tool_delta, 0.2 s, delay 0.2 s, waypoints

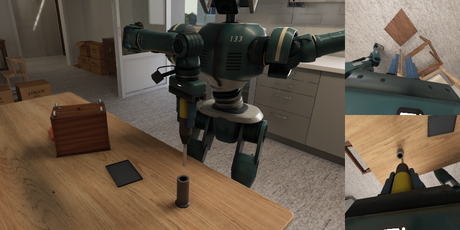R 39 291 675, -1 100 1, -55 -1 83, 37. L 642 346 571, 0 100 1, -20 1 -98, 20. Base. Camera 577, 0 38 93, 100 -1 0

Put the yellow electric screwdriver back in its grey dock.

R501492514501500501463 L500500500500500500500 B500500500
